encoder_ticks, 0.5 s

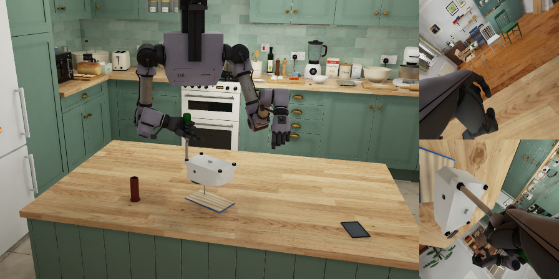R joints -9 4 116 -106 86 9, 367 -22 330, 70 70 -16, -70 63 -33, 0, tips 33 78 94, 26 110 122, 5 38 66, -11 32 63, -25 28 65. L joints 13 16 121 24 -95 -3, 501 300 314, 0 0 -100, -96 26 0, 11, tips 16 -28 108, 23 -65 110, 5 -43 74, -11 -40 66, -27 -38 59. Torso joints 576. Base. Camera 2016 -204 901, -93 14 -33, 14 99 1
1942,2096,3365,836,3027,2145,0,33,78,94,26,110,122,5,38,66,-11,32,63,-25,28,65,2197,2229,3421,2318,965,2012,11,16,-28,108,23,-65,110,5,-43,74,-11,-40,66,-27,-38,59,576,0,0,2048

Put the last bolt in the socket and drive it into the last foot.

1937,2096,3358,839,3020,2129,0,33,78,94,26,111,121,7,45,58,-11,42,54,-26,39,45,2197,2230,3422,2319,964,2012,12,16,-28,108,22,-65,110,5,-44,74,-11,-40,66,-27,-38,59,576,0,0,2048
